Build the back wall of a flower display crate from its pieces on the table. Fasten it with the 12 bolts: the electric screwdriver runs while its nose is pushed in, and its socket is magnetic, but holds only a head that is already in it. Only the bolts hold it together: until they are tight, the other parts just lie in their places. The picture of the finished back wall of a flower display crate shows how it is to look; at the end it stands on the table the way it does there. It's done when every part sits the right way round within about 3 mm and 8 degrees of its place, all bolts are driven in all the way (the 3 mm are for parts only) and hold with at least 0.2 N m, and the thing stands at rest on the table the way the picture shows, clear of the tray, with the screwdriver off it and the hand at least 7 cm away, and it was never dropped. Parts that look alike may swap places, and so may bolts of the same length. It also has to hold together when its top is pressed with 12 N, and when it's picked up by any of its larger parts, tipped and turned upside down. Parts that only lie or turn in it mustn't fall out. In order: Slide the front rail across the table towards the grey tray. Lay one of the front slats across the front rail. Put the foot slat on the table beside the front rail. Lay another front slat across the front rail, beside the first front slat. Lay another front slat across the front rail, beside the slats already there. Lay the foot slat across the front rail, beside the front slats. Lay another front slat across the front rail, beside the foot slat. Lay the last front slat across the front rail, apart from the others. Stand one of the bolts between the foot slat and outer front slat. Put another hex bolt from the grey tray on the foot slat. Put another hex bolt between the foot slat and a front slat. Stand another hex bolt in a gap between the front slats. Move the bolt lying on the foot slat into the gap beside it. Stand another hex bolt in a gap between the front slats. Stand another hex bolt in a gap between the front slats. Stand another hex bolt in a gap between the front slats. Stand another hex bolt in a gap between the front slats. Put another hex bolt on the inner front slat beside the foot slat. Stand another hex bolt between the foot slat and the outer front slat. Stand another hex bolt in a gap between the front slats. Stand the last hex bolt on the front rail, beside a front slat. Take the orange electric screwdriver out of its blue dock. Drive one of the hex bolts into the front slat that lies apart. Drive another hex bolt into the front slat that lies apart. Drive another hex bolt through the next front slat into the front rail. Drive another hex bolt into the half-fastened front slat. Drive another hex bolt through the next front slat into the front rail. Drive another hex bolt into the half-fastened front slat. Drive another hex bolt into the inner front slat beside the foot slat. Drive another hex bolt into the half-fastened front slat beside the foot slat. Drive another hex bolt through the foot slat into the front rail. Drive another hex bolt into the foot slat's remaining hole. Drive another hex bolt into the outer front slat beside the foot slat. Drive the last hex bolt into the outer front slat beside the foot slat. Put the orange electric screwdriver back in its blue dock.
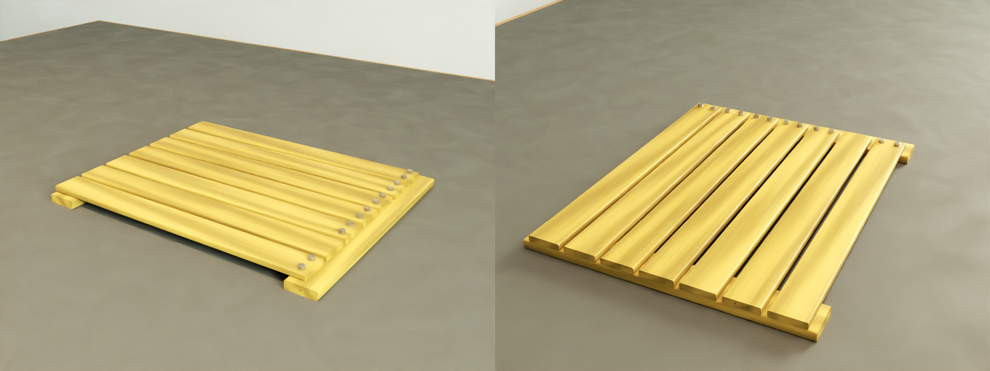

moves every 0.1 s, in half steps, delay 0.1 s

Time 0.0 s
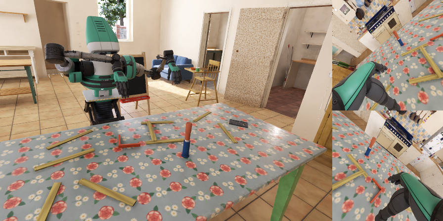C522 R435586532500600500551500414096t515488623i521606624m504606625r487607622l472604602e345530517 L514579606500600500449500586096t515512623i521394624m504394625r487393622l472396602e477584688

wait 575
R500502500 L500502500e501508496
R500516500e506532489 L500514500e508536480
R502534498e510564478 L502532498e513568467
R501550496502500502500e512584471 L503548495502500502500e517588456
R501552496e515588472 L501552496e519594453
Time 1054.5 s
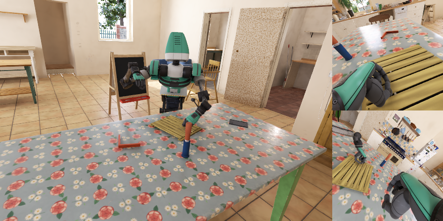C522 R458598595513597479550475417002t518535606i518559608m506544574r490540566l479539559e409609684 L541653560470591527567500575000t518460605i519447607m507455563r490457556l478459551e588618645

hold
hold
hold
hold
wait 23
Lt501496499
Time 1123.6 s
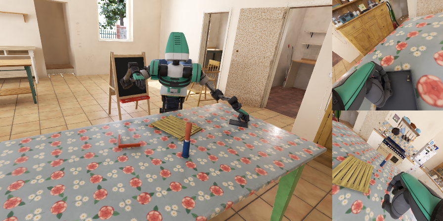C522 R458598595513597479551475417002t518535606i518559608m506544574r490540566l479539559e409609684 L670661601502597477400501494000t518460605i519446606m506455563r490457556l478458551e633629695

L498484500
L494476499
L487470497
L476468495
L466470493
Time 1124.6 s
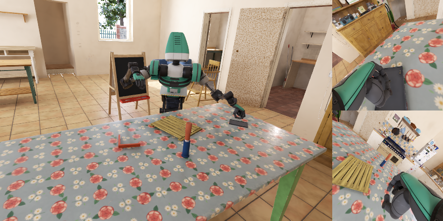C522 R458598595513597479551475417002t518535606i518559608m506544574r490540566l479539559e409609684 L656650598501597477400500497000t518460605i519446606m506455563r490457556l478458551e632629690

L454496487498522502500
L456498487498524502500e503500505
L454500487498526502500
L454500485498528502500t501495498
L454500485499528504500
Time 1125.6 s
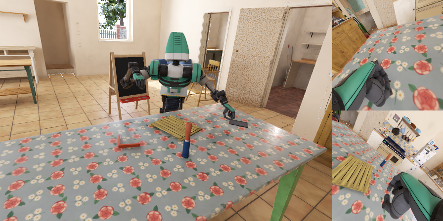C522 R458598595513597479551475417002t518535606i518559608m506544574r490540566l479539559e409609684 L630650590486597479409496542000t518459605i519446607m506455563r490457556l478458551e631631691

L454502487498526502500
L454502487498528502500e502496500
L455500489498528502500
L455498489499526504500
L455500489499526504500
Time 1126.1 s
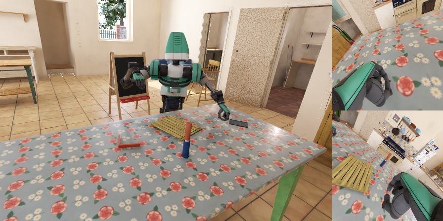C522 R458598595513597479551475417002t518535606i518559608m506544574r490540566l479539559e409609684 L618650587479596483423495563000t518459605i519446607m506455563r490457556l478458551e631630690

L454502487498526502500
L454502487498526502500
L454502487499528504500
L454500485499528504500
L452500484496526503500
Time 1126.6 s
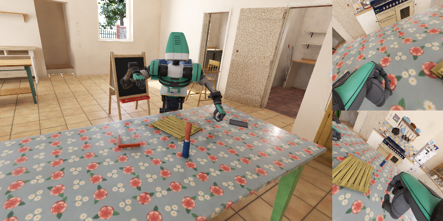C522 R458598595513597479551475417002t518535606i518559608m506544574r490540566l479539559e409609684 L605651584473595488441493581000t518459605i519446607m506455563r490457556l478458551e629631687

L452502484496526503500
L452502486498526502500
L452500488499528504500
L453500489499528504500i500504498
L453500489498526502500
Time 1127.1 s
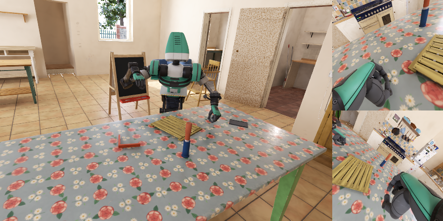C522 R458598595513597479551475417002t518535606i518559608m506544574r490540566l479539559e409609684 L592651580468595494464493593000t518459605i519446607m506455563r490457556l478458551e626632683

L453500489498526502500
L454500487498526502500
L454500487499526504500
L454502487499526504500
L454502485498526502500
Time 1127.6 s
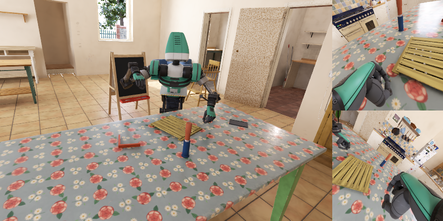C522 R458598595513597479551475417002t518535606i518559608m506544574r490540566l479539559e409609684 L580652577466594501485493599000t518459605i519446607m506456563r490457556l478458551e623632677

L452500486498528502500
L454500485498528502500
L454502485499526504500
L454500485499526504500
L454500485496526503500
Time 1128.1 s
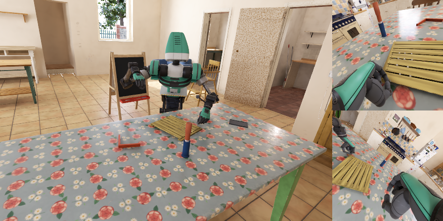C522 R458598595513597479551475417002t518535606i518559608m506544574r490540566l479539559e409609684 L567653573464593510513494599000t518459605i519446607m506456563r490457556l478458551e617631669

L454500485496526503500
L452500486498526502500
L452498486498526502500
L452498488498526502500
L452498488498526502500
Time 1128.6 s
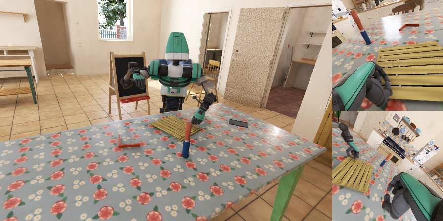C522 R458598595513597479551475417002t518535606i518559608m506544574r490540566l479539559e409609684 L554653569466592517537496593000t518459605i519446607m506456563r490457556l478458551e609629660

L452500488499526504500
L452502488499526504500
L452502486498526502500
L456502485498524502500
L460502486498522502500
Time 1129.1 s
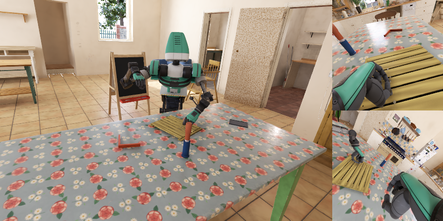C522 R458598595513597479550475417002t518535606i518559608m506544574r490540566l479539559e409609684 L541653566469592525559498581000t518459605i519446607m506456563r490457556l478458551e598624651

L469502490498516500500
L481498496498510500500
L489498498498506500500
hold
hold
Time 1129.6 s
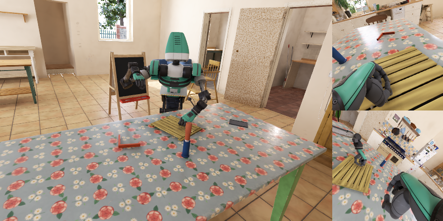C522 R458598595513597479551475417002t518535606i518559608m506544574r490540566l479539559e409609684 L535653564471592528568500573000t518459605i519446607m506456563r490457556l478458551e591619646

hold
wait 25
L498500502
L497504505
L494508509
L488510513500500502500
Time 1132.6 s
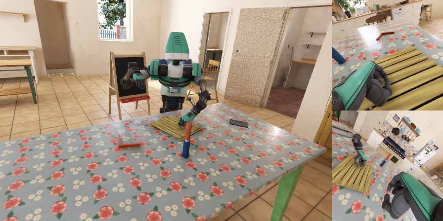C522 R458598595513597479551475417002t518535606i518559608m506544574r490540566l479539559e409609684 L535654564471592527568500573000t518459605i519446607m506456563r490457556l478458551e591620647

L487512515
L488512513
L495512507
L496508503
L498506502t500497498i500502499
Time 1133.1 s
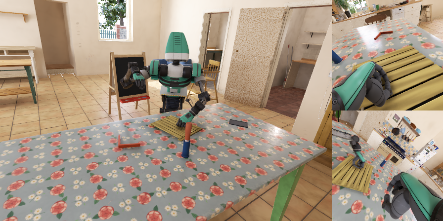C522 R458598595513597479551475417002t518535606i518559608m506544574r490540566l479539559e409609684 L532657567470591527568500574000t518459605i519446607m506456563r490457556l478458551e591623649

Lt500499500i500501500
Lt500501500i500499500m500500501
Lt500503500i500497500r500500501
L500500500t500503500m500501503r500501502l501501502
Lr500501503
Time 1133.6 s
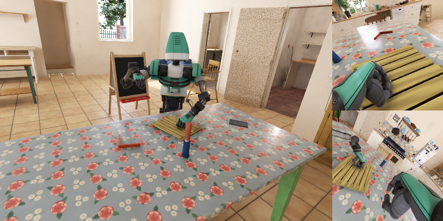C522 R458598595513597479551475417002t518535606i518559608m506544574r490540566l479539559e409609684 L532658567470591527568500574000t518461605i519445607m506456564r490457556l478458551e591623649

Lt500504501i499496501m500501504r500502503l501501503
Lm500500502
Lm500500502r500501502l500501502
hold
Lm500500501
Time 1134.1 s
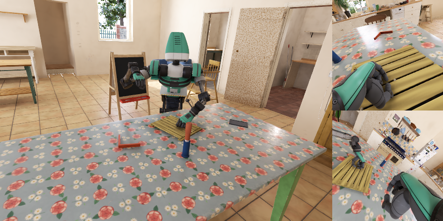C522 R458598595513597479551475417002t518535606i518559608m506544574r490540566l479539559e409609684 L532658567470591528568500574001t518465606i518441607m506457568r490459560l479460555e591623649

Lm500500501r500500501l500500501
hold
hold
hold
Lm500500501
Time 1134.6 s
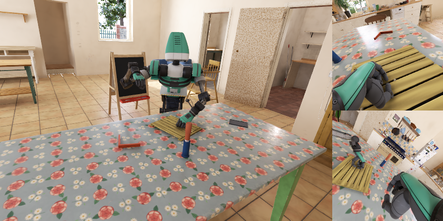C522 R458598595513597479551475417002t518535606i518559608m506544574r490540566l479539559e409609684 L532658567470591528568500574001t518465606i518441607m507457569r490459562l478460556e591623649

Lt499501500
hold
hold
Lr500500501
Lm500500501l501500501
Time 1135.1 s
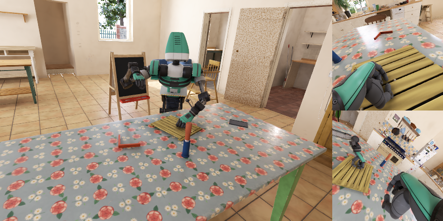C522 R458598595513597479551475417002t518535606i518559608m506544574r490540566l479539559e409609684 L532657567470591527568500574002t518466606i518441607m507457570r490459562l478460556e591623649

Lm500500502r500500502
Ll501500502
Lt500500501m499500502r500500502
Ll500500502
Li500499500m500499502
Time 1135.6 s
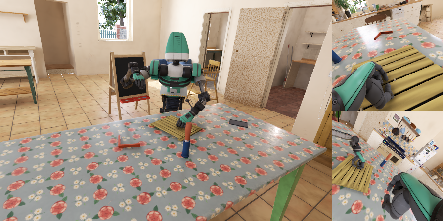C522 R458598595513597479551475417002t518535606i518559608m506544574r490540566l479539559e409609684 L532657567470591527568500574002t517466606i518441607m506457572r491459564l479460558e591623649

Lr500500501
hold
Lm500500501
Lt500501500
hold
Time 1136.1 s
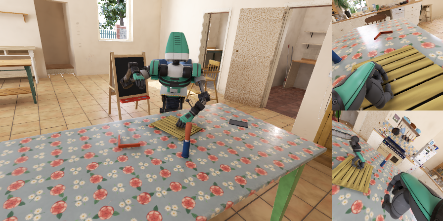C522 R458598595513597479551475417002t518535606i518559608m506544574r490540566l479539559e409609684 L532657567470591528568500573003t518466606i519440607m507456574r491459566l478460559e591623649

Ll501501500
hold
hold
hold
hold
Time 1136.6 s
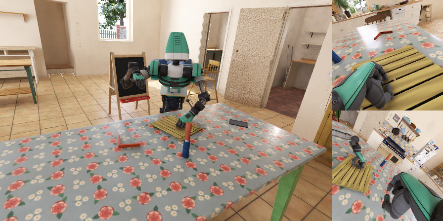C522 R458598595513597479551475417002t518535606i518559608m506544574r490540566l479539559e409609684 L532657567470591528568500573003t518466606i519440607m507456574r491459566l479461559e591623649

hold
hold
hold
hold
hold
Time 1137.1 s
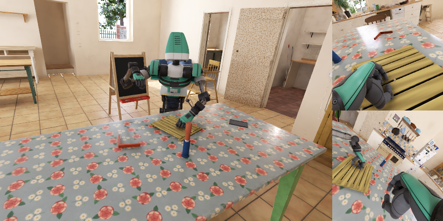C522 R458598595513597479551475417002t518535606i518559608m506544574r490540566l479539559e409609684 L532657567470591528568500573003t518466606i519440607m507456574r491459566l479461559e591623649

hold
hold
hold
hold
hold
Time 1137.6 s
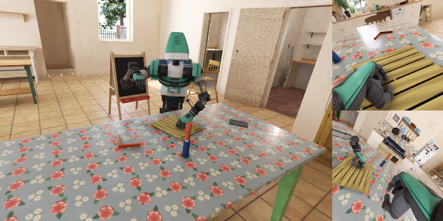C522 R458598595513597479551475417002t518535606i518559608m506544574r490540566l479539559e409609684 L532657567470591528568500573003t518466606i519440607m507456574r491459566l479461559e591623649

hold
hold
hold
hold
hold
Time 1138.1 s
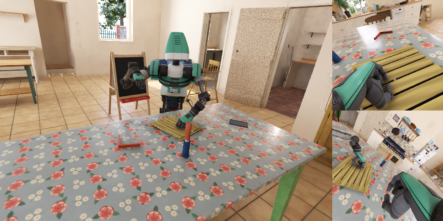C522 R458598595513597479551475417002t518535606i518559608m506544574r490540566l479539559e409609684 L532657567470591528568500574003t518466606i519440607m507456574r491459566l479461559e591623649

hold
hold
hold
hold
hold
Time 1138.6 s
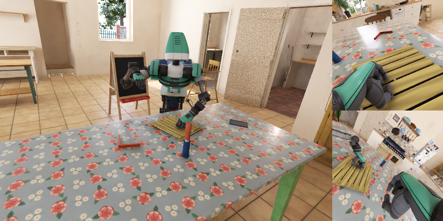C522 R458598595513597479551475417002t518535606i518559608m506544574r490540566l479539559e409609684 L532657567470591528568500574003t518466606i519440607m507456574r491459566l479461559e591623649

hold
hold
hold
hold
hold
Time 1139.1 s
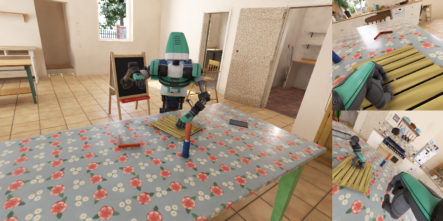C522 R458598595513597479551475417002t518535606i518559608m506544574r490540566l479539559e409609684 L532657567470591528568500573003t518466606i519440607m507456574r491459566l479461559e591623649

hold
hold
hold
hold
hold
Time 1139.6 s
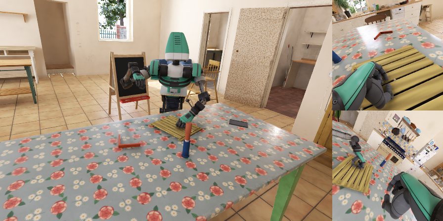C522 R458598595513597479551475417002t518535606i518559608m506544574r490540566l479539559e409609684 L532657567470591528568500573003t518466606i519440607m507456574r491459566l479461559e591623649

hold
hold
hold
hold
L500498500
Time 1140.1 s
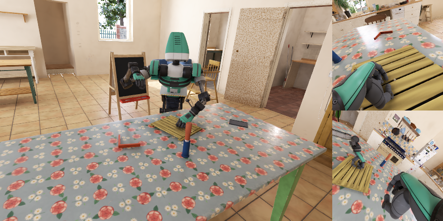C522 R458598595513597479551475417002t518535606i518559608m506544574r490540566l479539559e409609684 L532657567470591528568500573003t518466606i519440607m507456574r491459566l479461559e591623649

L500496500
L500486500
L504476501t500499500i500501500
L517472503500498500500t500498499i500502499
L530472506500496500500t500495498i500504498m500500497r499500498l500499498
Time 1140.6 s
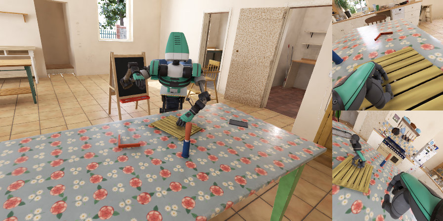C522 R458598595513597479550475417002t518535606i518559608m506544574r490540566l479539559e409609684 L533654567470591527568500574003t518466606i518440607m507456574r491459566l479461559e592622649

L551478510500492498500t501494498i501505498r499500497l500500497
L570486512500490498500m500500497l501500497
L588494510499488496500t499503502i499498502m500500502r500500502l500500502
L596498508499488496500r500500502l500500502
L600502510499486496500t499504502r500500502e562502532
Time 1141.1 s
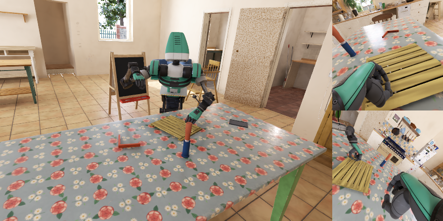C522 R458598595513597479551475417002t518535606i518559608m506544574r490540566l479539559e409609684 L550650570470592524561499579000t518462605i519443607m507456572r490460564l479461558e602625653

L601502512499486496500r500500501l500500501
L601502514499486496500i500499500
L600502518499486496500l500500501
L600502518499486496500
L600502518499488496500
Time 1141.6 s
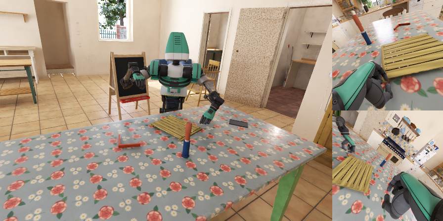C522 R458598595513597479551475417002t518535606i518559608m506544574r490540566l479539559e409609684 L577651573470594518550499587001t517465607i518441608m507456574r490460566l479461559e618625663

L600504518499488496500
L599504516499486496500
L599502514499486496500
L599502514499486496500
L599504514499486496500
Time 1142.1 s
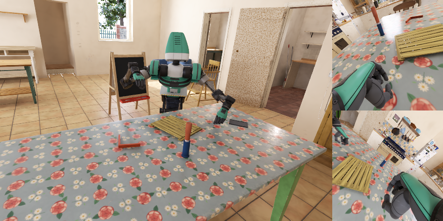C522 R458598595513597479551475417002t518535606i518559608m506544574r490540566l479539559e409609684 L601652577471595514539498592002t517465607i518441608m507456574r490460566l479461560e629623673

L601504515499486496500
L599504516499486496500
L599506514499486496500
L599504514499486496500
L599502512497486496500
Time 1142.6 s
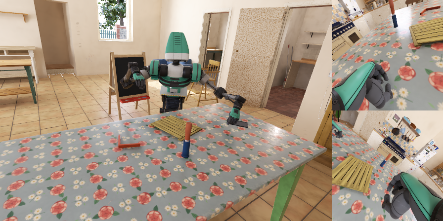C522 R458598595513597479551475417002t518535606i518559608m506544574r490540566l479539559e409609684 L631653581473596509526498597002t517465607i518441608m507456574r490460566l479461560e636620680

L599502512497486495500
L601502512499486494500
L599502512499486496500
L595500515499486496500
L582502511499488496500
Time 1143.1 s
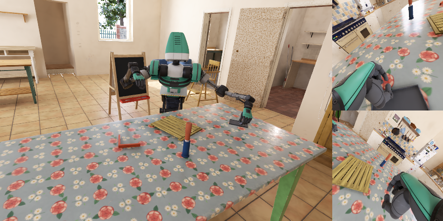C522 R458598595513597479550475417002t518535606i518559608m506544574r490540566l479539559e409609684 L655654584475597504514500599002t517465607i518441608m507456574r490460566l479461560e639615681

L569502506499490496500
L550502504499492496500
L532502506
L517500503500498498500
hold
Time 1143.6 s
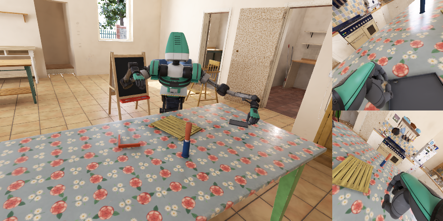C522 R458598595513597479551475417002t518535606i518559608m506544574r490540566l479539559e409609684 L672655586477597501506500600002t517465607i518441608m507456574r490460566l479461560e640610678

L500500500
hold
hold
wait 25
L496500501
L488504502
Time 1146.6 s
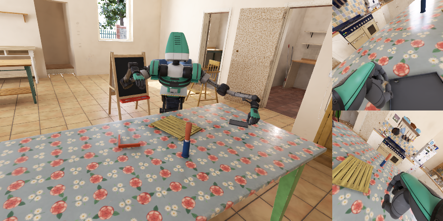C522 R458598595513597479551475417002t518535606i518559608m506544574r490540566l479539559e409609684 L672655586477597501506500600002t517465607i518441608m507456574r490460566l479461560e640610677

L481508506500502500500
L471512508500504498500
L471516508500506498500
L481518506
L491516504
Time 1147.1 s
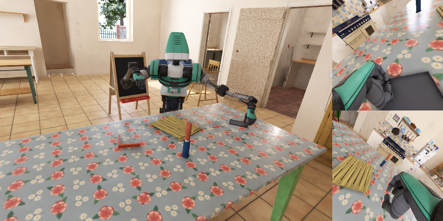C522 R458598595513597479551475417002t518535606i518559608m506544574r490540566l479539559e409609684 L666658588479598502509500600002t517465607i518441608m507456574r490460566l479461560e640614682

L497512505
L501508506
L502506510
L501506514
L501504514
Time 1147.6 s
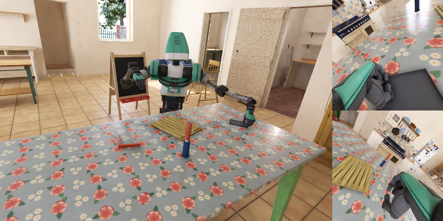C522 R458598595513597479551475417002t518535606i518559608m506544574r490540566l479539559e409609684 L666660589478598501509500600001t517465607i518441607m507456574r490460566l479461560e640615684

L501504512
L501504512
L501504512
L500504510
L502504508i500501501
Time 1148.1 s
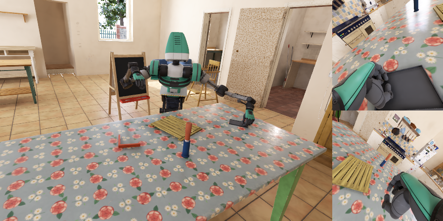C522 R458598595513597479551475417002t518535606i518559608m506544574r490540566l479539559e409609684 L666661592478598501509501600001t517465606i518441608m507456574r490460566l479461560e641616688

L501502504
hold
Lt500501500
hold
hold
hold
Li499500500
hold
hold
hold
Li499499500
hold
Lt500500501
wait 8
